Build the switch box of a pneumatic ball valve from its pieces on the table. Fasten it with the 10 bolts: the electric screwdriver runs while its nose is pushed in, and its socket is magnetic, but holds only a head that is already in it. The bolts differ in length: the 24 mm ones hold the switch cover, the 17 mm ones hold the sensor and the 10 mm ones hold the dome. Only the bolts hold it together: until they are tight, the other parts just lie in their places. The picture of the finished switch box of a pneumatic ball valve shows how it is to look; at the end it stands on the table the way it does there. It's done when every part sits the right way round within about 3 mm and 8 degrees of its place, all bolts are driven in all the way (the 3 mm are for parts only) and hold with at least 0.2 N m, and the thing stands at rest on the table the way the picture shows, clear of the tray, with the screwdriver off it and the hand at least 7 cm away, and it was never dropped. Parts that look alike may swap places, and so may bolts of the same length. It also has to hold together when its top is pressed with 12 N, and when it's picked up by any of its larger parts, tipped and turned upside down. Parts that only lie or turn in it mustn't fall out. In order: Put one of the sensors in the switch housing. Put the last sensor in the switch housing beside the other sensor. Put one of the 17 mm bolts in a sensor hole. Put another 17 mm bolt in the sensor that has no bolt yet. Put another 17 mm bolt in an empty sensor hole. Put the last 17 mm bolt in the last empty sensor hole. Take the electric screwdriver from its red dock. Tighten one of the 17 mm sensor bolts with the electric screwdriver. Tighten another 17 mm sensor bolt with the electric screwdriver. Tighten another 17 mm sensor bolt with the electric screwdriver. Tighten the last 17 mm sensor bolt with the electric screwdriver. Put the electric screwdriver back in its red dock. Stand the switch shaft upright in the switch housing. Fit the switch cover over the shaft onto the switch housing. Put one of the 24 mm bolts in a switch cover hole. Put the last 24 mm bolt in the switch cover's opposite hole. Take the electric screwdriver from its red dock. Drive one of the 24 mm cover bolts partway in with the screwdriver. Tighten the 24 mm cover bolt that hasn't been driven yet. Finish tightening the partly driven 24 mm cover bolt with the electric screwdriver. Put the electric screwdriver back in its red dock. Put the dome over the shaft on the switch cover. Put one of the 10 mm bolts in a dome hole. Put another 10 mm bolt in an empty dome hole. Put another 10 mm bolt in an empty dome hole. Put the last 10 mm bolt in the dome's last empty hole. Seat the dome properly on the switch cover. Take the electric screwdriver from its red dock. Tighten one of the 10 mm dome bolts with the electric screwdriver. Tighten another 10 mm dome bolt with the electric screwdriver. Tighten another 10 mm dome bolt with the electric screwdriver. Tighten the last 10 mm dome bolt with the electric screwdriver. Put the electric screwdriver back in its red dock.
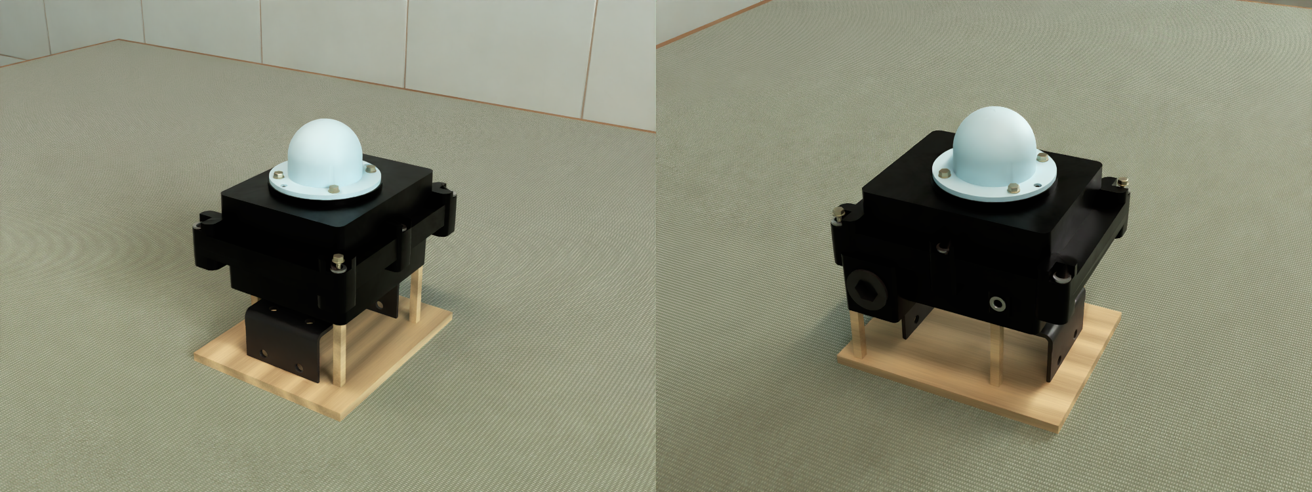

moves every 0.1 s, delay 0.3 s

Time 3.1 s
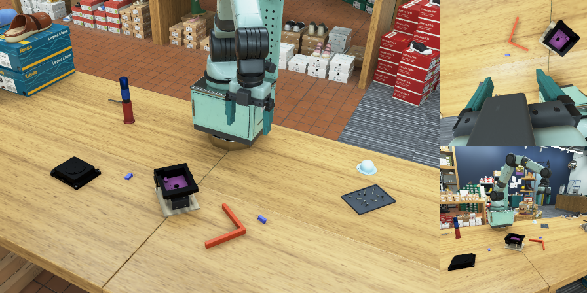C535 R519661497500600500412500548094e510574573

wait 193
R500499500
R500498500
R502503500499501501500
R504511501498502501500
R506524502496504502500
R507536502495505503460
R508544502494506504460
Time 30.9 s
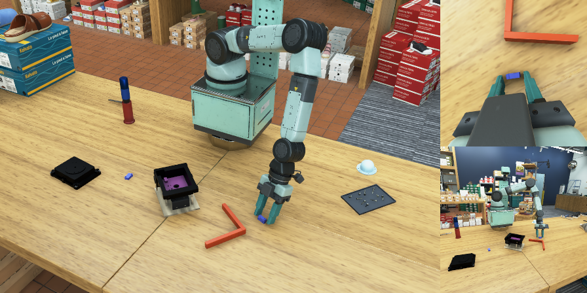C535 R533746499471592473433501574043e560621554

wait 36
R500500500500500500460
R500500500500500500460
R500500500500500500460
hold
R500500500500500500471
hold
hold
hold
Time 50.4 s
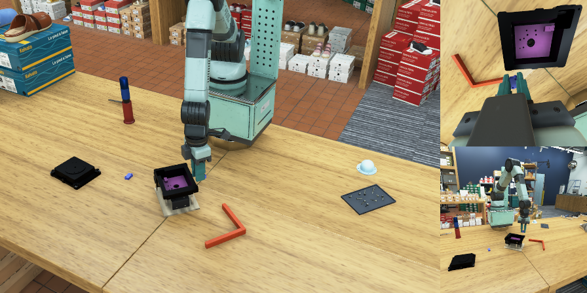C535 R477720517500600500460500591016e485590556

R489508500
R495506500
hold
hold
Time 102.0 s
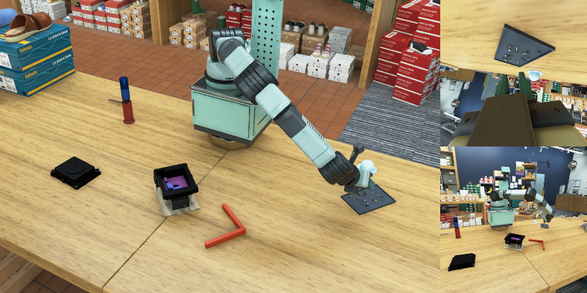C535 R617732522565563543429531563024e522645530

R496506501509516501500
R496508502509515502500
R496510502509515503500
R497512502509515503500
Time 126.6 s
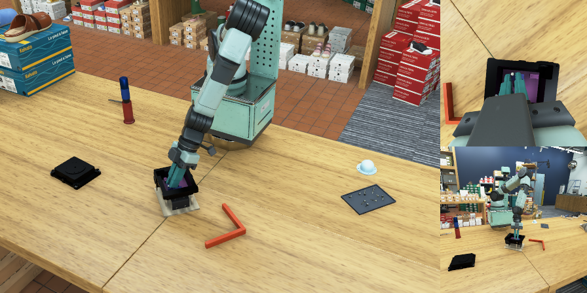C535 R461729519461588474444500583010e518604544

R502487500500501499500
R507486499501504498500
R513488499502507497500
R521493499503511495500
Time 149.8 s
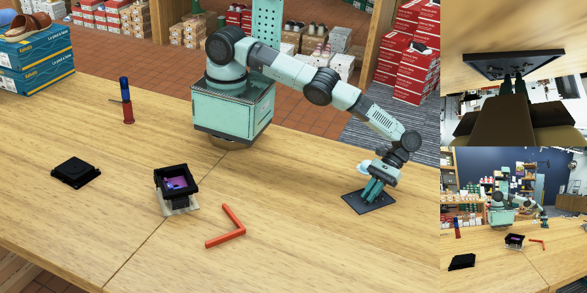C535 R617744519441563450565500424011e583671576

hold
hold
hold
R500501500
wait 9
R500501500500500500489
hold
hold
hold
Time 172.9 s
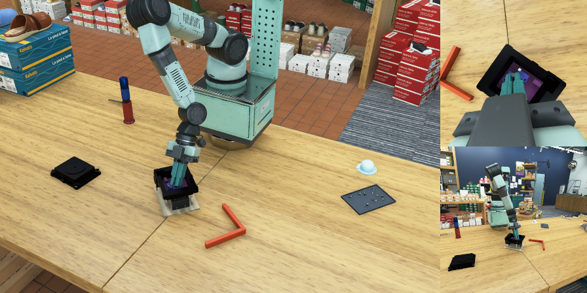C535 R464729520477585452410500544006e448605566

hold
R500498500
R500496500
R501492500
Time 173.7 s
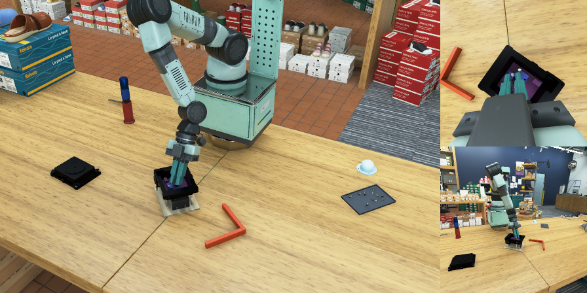C535 R465726520477585452410500543010e450602567

R546494497501487494514
R552497497501485494500e510500491
R556498497502485494500
R558500498503485494500
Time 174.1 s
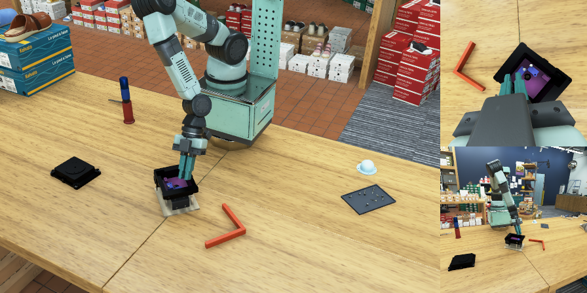C535 R477722519487586451406504533010e455598567

R556501499504484495500e519503483
R557503499504483496500
R556504499504484496500
R558506501505484497500
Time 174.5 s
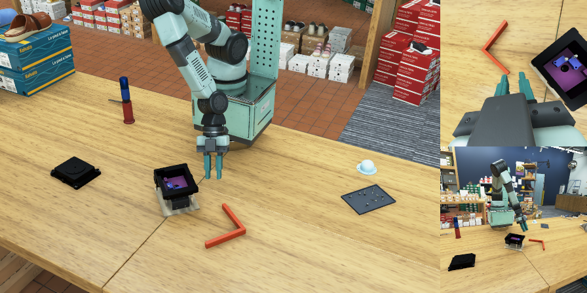C535 R501721518505588453401512511024e462599560

R556508502505484498500
R556508502505483499500
R555507502505483500500
R556506501505483501500
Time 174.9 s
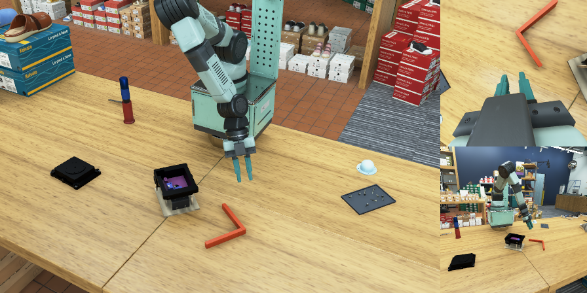C535 R526724518520590462402517488024e477600551

R555507501506484502500
R552507501506484503500
R549505501505485503500
R550504501504485503500
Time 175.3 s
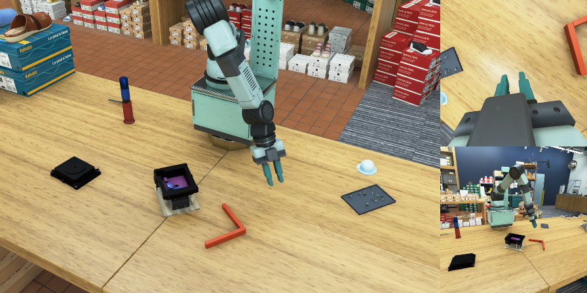C535 R549727518527593475408518466024e503599546

R550505502503485505500
R550507503503485506500
R551508503503484507500
R550510503503484508500
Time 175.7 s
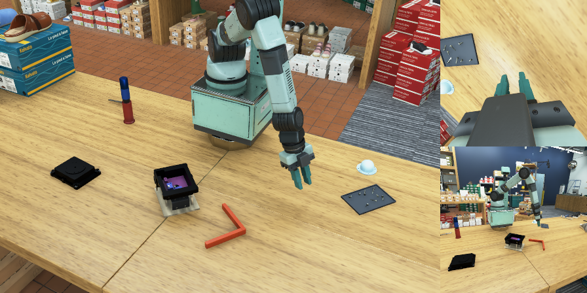C535 R571729519527596488417517447024e539599553

R551511504502485508500
R552513505501485508500
R550515503500486508500
R548517503499486508500
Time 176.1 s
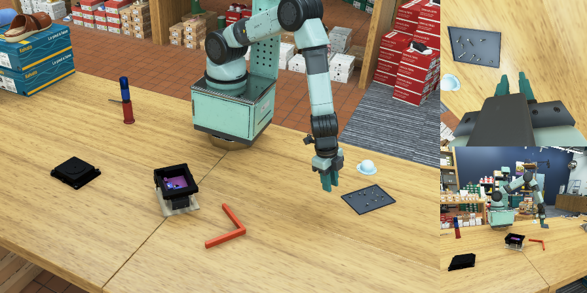C535 R593733520518598498430511429024e565610565

R541516501499488508500
R532512500499491506500
R522507500499494503500
R512503499499496502500
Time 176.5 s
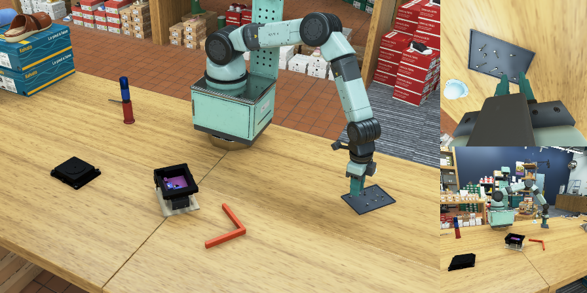C535 R614739522505600501445504416024e579628572

R505501500
R501501500
hold
hold
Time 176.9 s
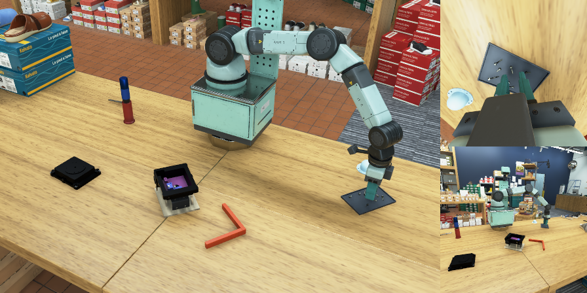C535 R622742521499600500452500412024e582635573

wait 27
R500500500500500500484
R501502500
R502504500
R502506500
R501507500500501500500
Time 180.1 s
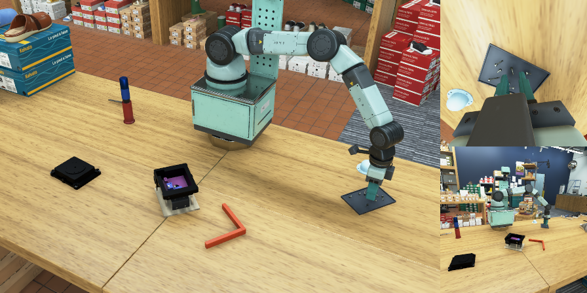C535 R622742521500600500452500412024e582635573

R501508500
R501508500
R501505500
R500504500
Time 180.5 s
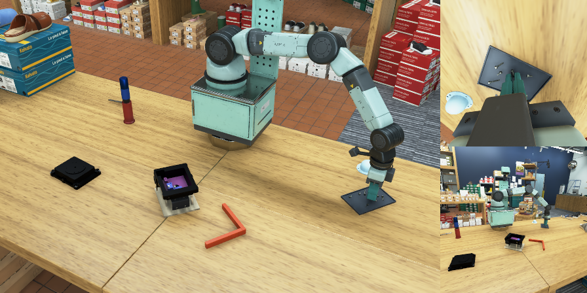C535 R623745522500600500452500412006e582638573

hold
hold
hold
hold
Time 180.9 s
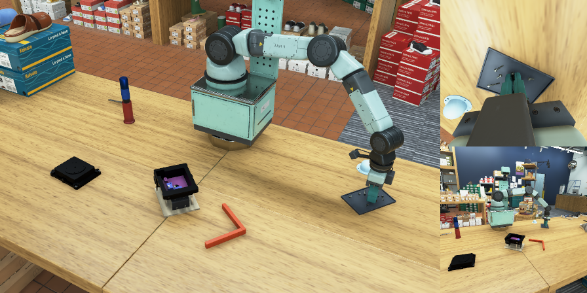C535 R623747521500600500452500413007e582639572

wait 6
R499501501
R498501502
hold
hold
hold
hold
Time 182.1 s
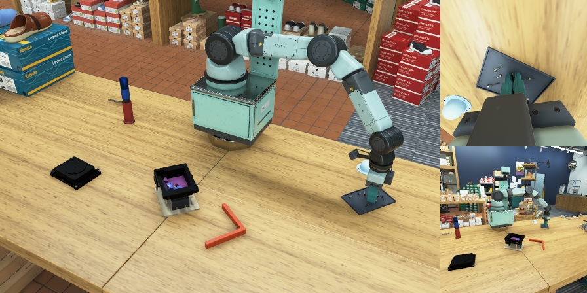C535 R623747522500600500451500413007e582638572

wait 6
R500501500501500500495
hold
hold
R500501501
R500500501
R500498501
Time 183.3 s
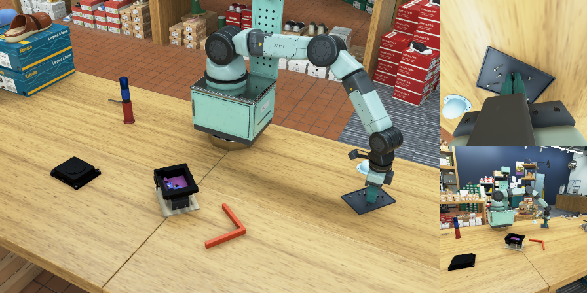C535 R623747522500600501451501413006e582639572

R499495501500499500500
R498493499500495500500
R497494499500490500500
R494498499500486500500
R493499499500484500500e498495499
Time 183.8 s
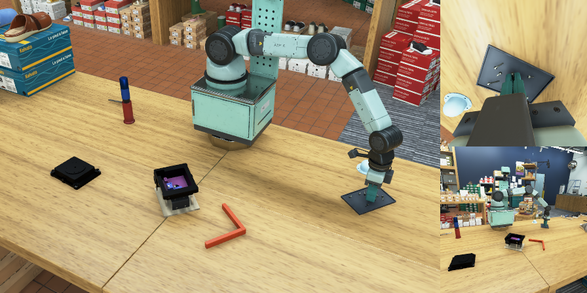C535 R622746522500600501453501412006e582638572

R493499498500482500500
R493499498500482500500
R492500498500481500500
R491500498500482500500
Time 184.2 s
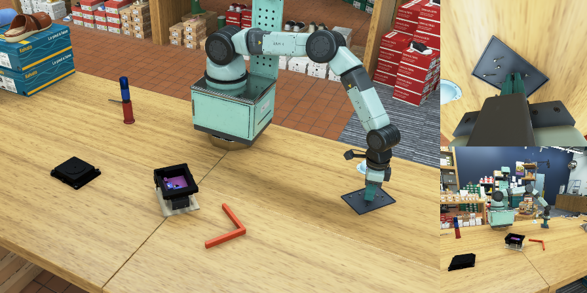C535 R619744521500600501476501403006e581634571

R492500499500482500500
R493499499500482500500
R492499499500482500500
R492499499500482499500
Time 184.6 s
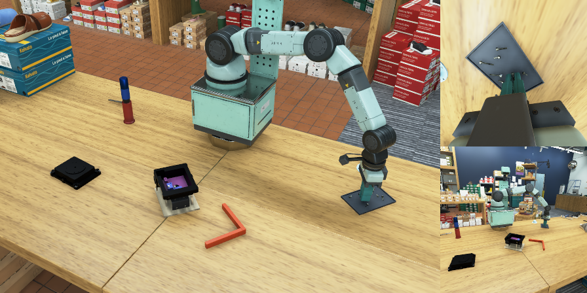C535 R616744521500600500504500400006e578632568

R492499498500482500500
R493499498500482500500
R493501498500483500500
R494502499500485500500
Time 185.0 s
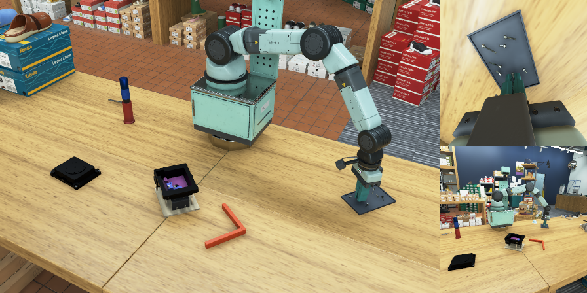C535 R613744520500600500531500405006e575629566

R496504499500489500500
R498506499500494500500
R499506500
R500505501
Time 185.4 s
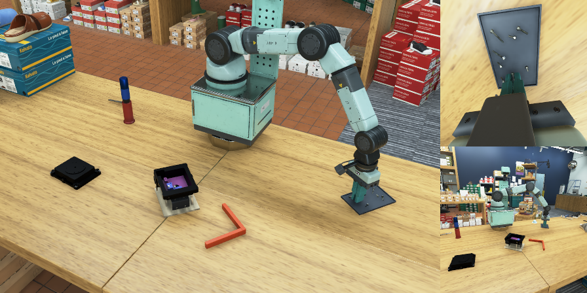C535 R610745520500600500549500413006e573628564

hold
hold
hold
hold
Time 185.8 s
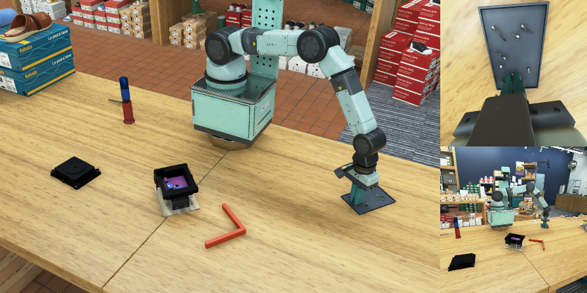C535 R610747520500600500552500415006e573630563

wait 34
R500500500500500500514
hold
hold
R500498499500500500488
R500496500
R501491500501499502500
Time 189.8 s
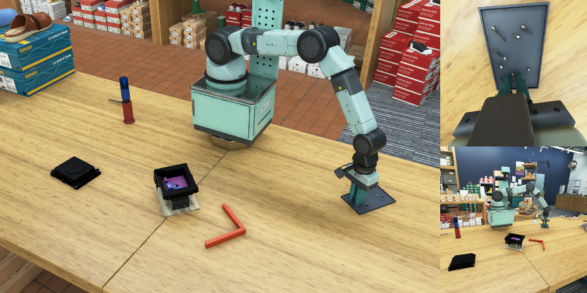C535 R610747520500600500552500415020e573630563

R501486501501497506500e508498510
R501484501500496510500
R501484502499495513517
R500487502498495515500
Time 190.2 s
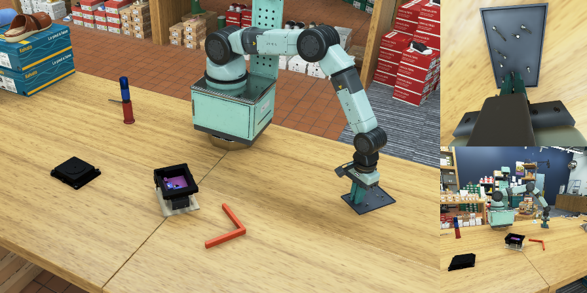C535 R610744519498600501553502415006e574629564

R501490502496496517500
R501494500493497517500
R501496500491498517500
R502497500489499516500
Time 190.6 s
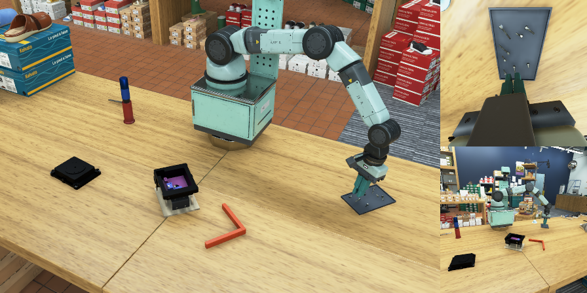C535 R611738520478598498558511419016e580633571

R502499500487500514500
R501502499486501512500
R502505500485501512500
R502507500486501511500
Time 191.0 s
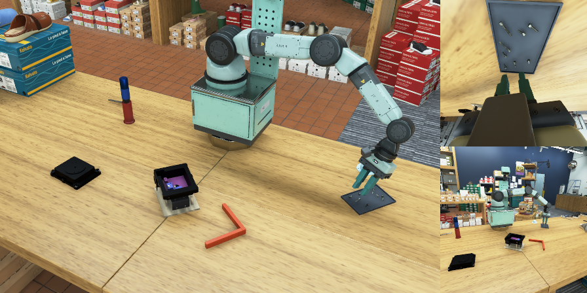C535 R611736520456588484556514419023e587644579

R502509499487501509500
R501508499490501506500
R500506500494501504500
R500503500497500502500
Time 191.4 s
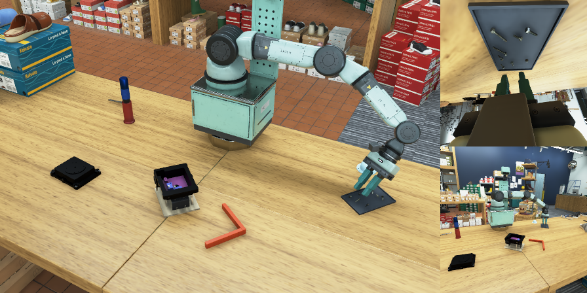C535 R612738520442574468553505416023e590658584

hold
hold
hold
hold
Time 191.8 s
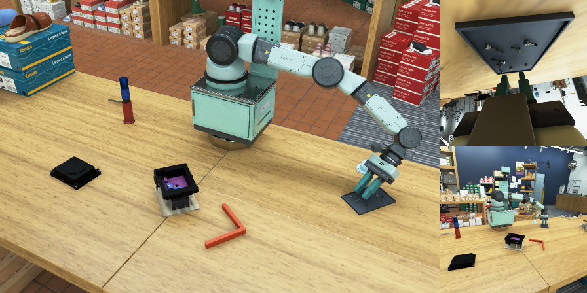C535 R612740520438568462553501415023e589664585

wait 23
R500501500500500500488
R499502500500501500500
R498504501499502500500
R497506501499503500500
R497508501
